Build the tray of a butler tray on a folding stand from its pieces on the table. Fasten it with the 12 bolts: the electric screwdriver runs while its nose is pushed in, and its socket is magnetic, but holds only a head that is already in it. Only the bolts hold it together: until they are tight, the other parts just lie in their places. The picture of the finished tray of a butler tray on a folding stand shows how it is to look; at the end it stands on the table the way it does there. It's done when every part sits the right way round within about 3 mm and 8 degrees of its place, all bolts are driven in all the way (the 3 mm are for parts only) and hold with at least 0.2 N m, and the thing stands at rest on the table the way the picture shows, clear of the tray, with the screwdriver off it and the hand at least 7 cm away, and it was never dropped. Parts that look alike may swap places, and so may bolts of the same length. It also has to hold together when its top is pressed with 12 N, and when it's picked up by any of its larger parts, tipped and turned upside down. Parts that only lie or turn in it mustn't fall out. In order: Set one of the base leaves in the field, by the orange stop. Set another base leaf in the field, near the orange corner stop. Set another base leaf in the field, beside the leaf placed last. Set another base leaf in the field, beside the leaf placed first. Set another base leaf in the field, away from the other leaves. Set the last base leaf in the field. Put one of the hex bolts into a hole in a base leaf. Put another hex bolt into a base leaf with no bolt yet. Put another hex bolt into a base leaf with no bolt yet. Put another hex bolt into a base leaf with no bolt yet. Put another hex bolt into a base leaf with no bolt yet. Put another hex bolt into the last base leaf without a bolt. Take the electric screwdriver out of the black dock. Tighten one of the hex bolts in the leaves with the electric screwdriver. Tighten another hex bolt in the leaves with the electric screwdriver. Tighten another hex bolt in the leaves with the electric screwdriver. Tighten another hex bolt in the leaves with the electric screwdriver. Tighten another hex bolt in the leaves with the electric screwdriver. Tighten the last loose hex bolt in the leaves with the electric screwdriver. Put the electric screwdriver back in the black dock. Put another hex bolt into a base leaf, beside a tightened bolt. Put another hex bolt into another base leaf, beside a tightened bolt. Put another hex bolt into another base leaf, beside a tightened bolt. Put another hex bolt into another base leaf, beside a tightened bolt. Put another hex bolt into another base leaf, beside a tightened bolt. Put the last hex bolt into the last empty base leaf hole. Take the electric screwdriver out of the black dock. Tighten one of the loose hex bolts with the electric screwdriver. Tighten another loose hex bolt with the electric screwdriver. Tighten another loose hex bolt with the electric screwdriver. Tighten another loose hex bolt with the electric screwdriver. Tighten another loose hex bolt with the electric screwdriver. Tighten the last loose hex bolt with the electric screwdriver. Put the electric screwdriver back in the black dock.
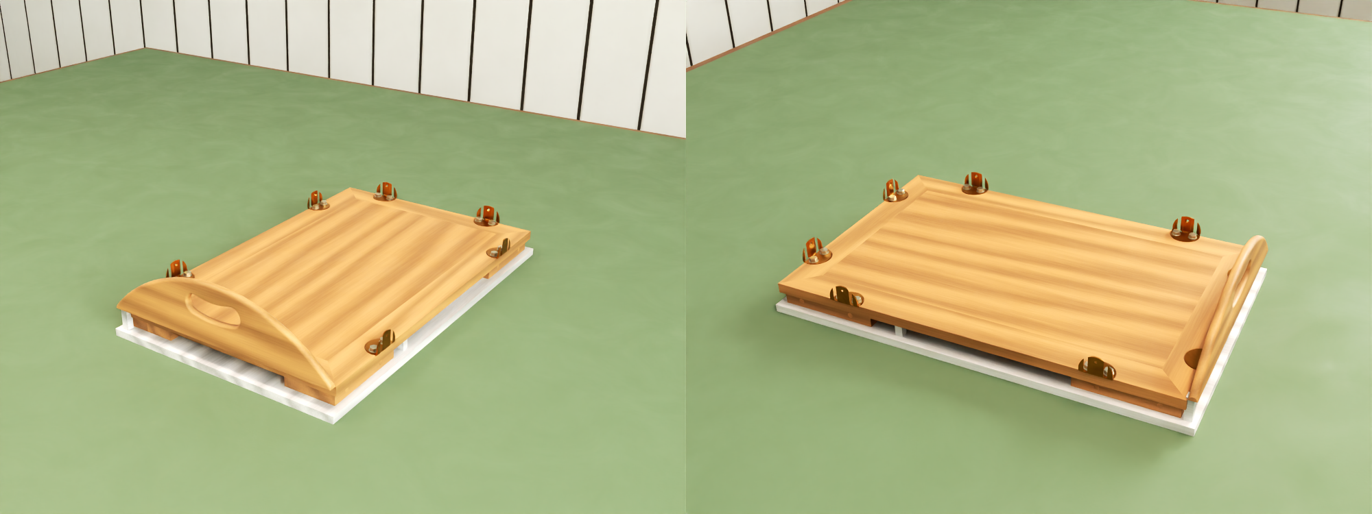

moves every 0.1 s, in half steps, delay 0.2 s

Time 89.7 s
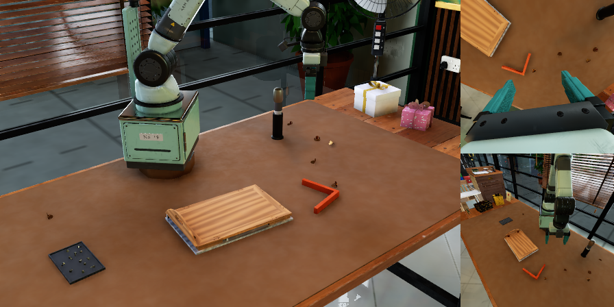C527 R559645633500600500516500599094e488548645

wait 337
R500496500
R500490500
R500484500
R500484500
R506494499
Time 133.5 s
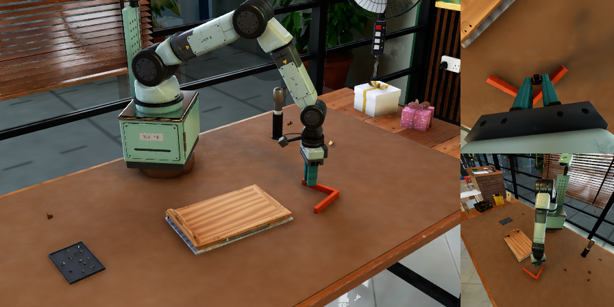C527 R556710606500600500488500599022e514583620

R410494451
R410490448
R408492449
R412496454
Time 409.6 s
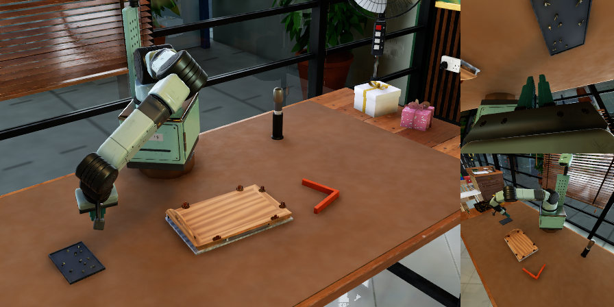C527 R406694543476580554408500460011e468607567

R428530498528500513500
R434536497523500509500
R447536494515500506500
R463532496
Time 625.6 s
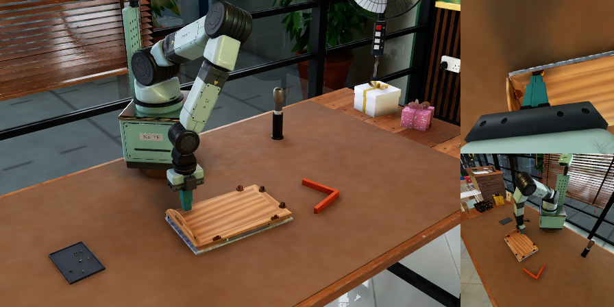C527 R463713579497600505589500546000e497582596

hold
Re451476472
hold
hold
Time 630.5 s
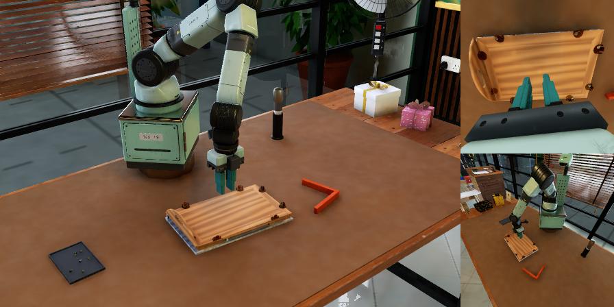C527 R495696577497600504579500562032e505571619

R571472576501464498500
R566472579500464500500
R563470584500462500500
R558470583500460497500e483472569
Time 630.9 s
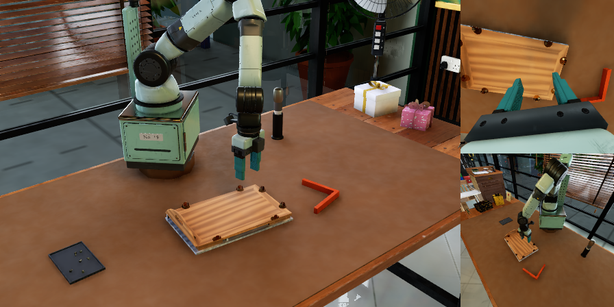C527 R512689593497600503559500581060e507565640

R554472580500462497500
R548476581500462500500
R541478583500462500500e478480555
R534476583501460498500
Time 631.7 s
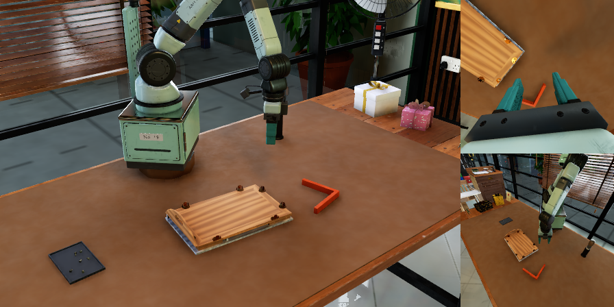C527 R530678626497600501510500600060e499556662

R515476589501462498500e461480534
R510474596501462498500
R505476597501462498500e457486546
R498474602500462500500
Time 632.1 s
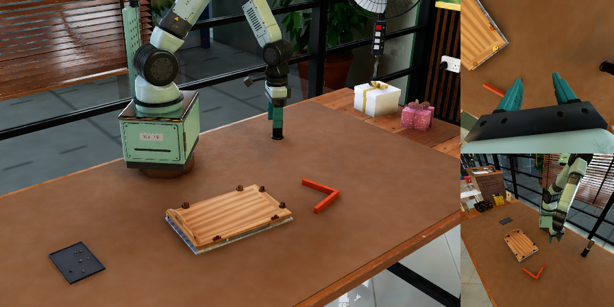C527 R534673647498600500479500598060e489551674

R496474603500462500500e452490554
R497472604501464498500
R498470602501464498500e454494543
R506472602500468500500e461504548
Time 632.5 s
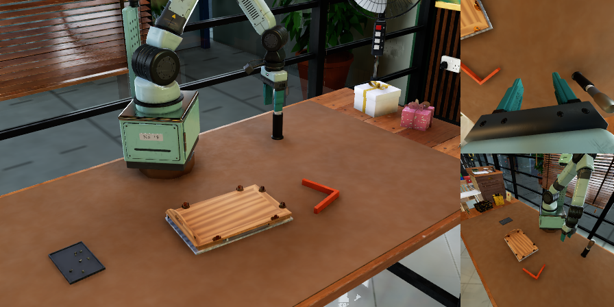C527 R533668666499600499455500589060e482550682

R511476606500470500500
R518480606502474501500
R526482602503478500500e490522549
R533482602501482498500
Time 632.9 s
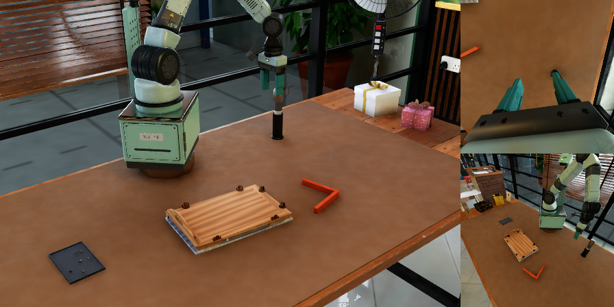C527 R534662688499600499436500577060e474550692

R538486598500484500500
R537494590502490501500
R529506573503494500500
R517518544
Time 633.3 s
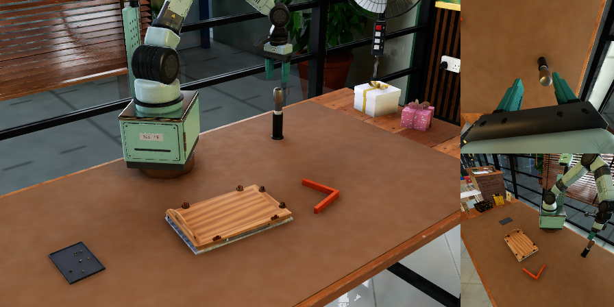C527 R542659711499600500426500568060e474557704

R506526519
R502524504500500500500
R500518500
R500510500
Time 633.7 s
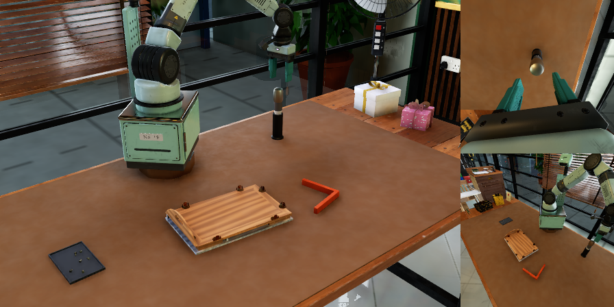C527 R544663717500600500426499567060e476561707

R498504499
hold
hold
hold
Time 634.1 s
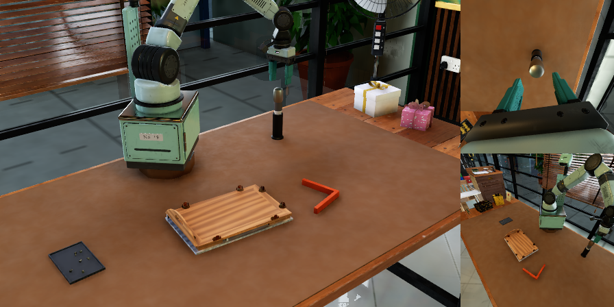C527 R544665717499600500426499567060e476562708

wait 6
R500504500
R498508499
R497518498
R495528497501500498500
R493542493
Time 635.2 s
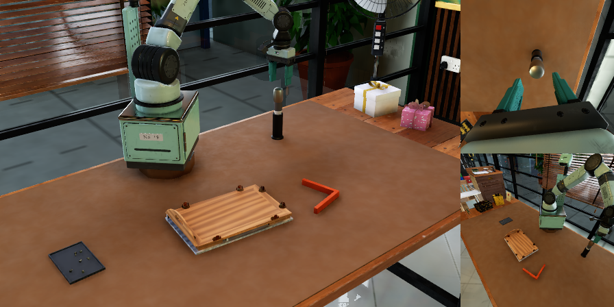C527 R544666717500600500426500567060e476562708

R493552490
R491558491
R493556495
R497548500
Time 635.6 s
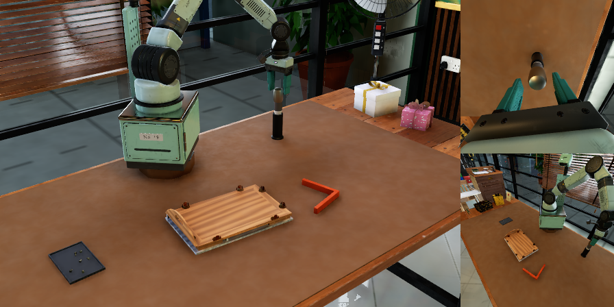C527 R543675715500600501426500567060e479565710

R500540500
R500528500
R500522500
R500516500
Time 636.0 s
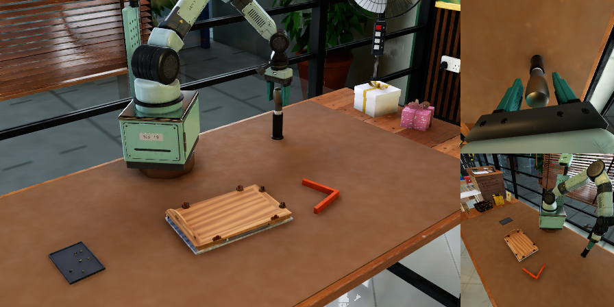C527 R542685715500600501426500567060e482570712

R499512502
R499508502
R500504500
R501504498
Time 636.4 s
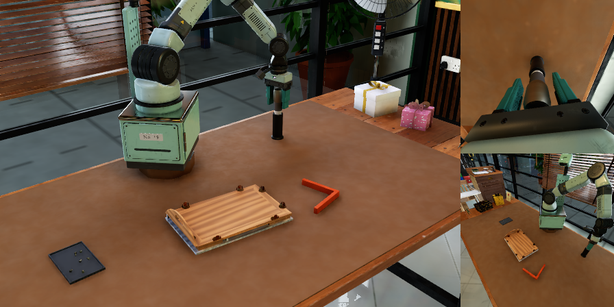C527 R542688715500600501426500567060e484572713

hold
R500502500
R500500500500500500460
R500500500500500500460
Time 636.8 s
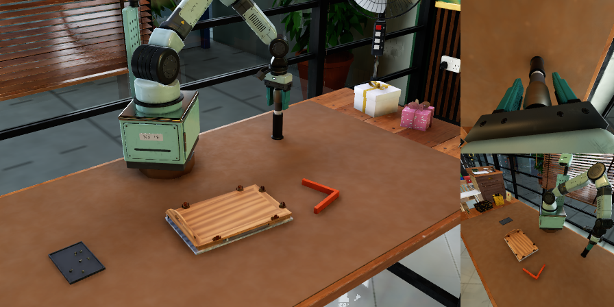C527 R542689715500600501426500567060e484572713

R500500500500500500460
R500500500500500500460
R500500500500500500463
hold
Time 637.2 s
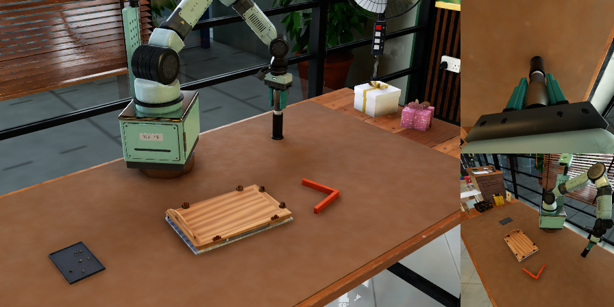C527 R542689715500600501426500567038e484572713

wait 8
R500498500
R500494500
R500486500
R499478502
R499462502
R500448500
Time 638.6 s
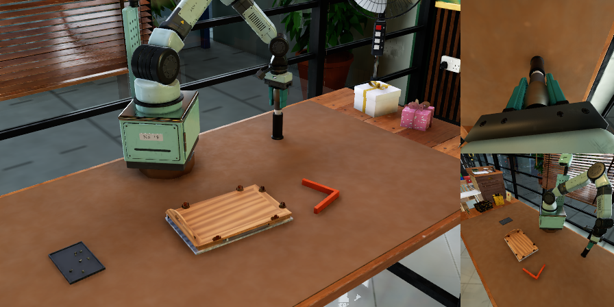C527 R542687715500600501426500567038e484572713

R504434498e480464480
R501426498
R501424498
R497432500
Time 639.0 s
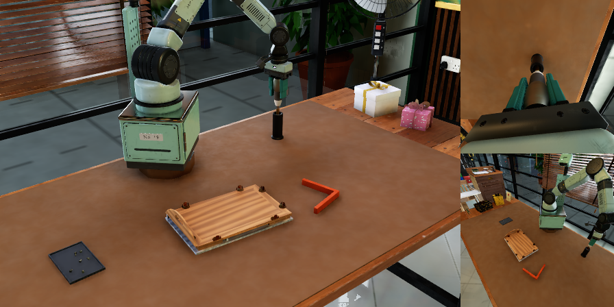C527 R542676715500600501426500567037e480567711

R499442502
R502454501
R500472503
R500482500
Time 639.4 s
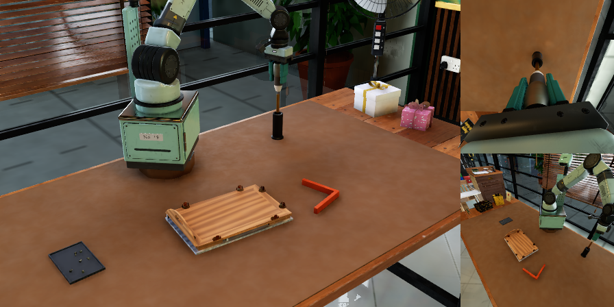C527 R542661715500600501426500567038e473559707

R500490500
hold
hold
hold
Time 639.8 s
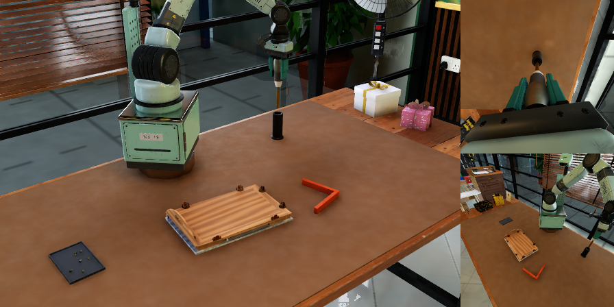C527 R542659715500600501426500567038e473558706

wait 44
R498494499
R500490497
R499486494
R497486488
R491492471
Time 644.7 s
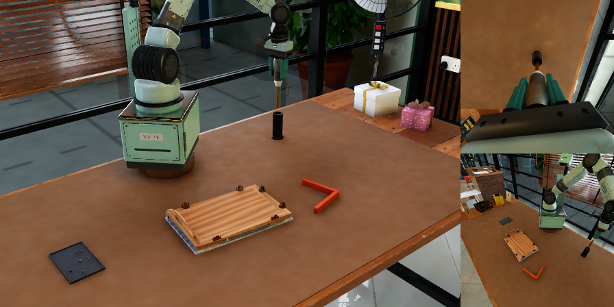C527 R542658715500600501426500567038e472558706

R486498451500502500500
R479500426500506500500
R475502408500512500500e495468455
R476506397500516500500
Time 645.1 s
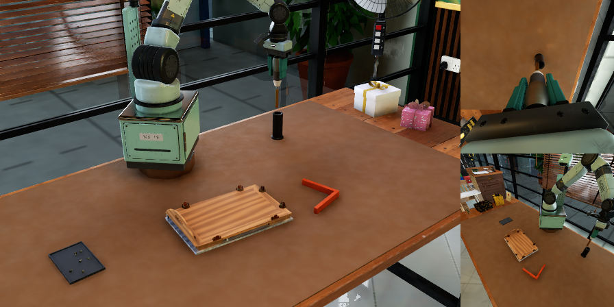C527 R540657709500600501426500567037e471555703

R479510392500518500500
R486510389499522502500
R492510391499526502500
R499510388499530502500
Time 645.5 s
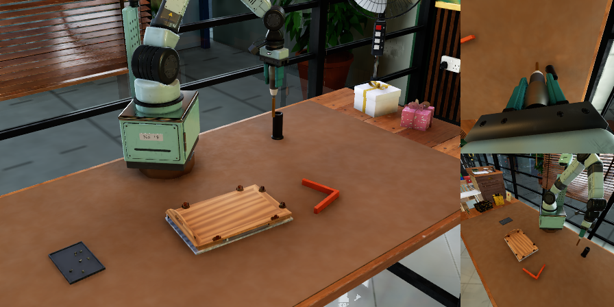C527 R536659688501600501433500575037e471550694

R502510391500534500500
R502510394498536499500e536504467
R498510396498536499500
R496510396499538502500
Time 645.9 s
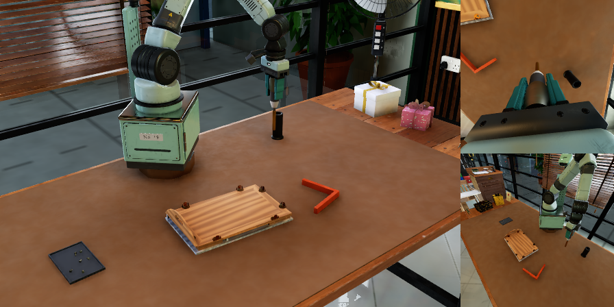C527 R535661665500600501451499587038e477549687

R492510398499540502500
R486512399500540500500
R483512404500538500500
R477514405500538500500
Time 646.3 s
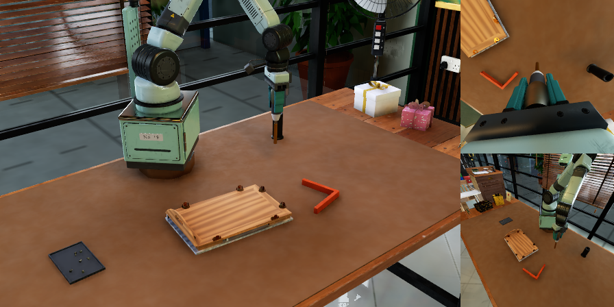C527 R534664643500600500477499597038e485551681

R473514407500538500500e534512456
R469512406500538500500
R466510410497538500500
R461510411497538500500
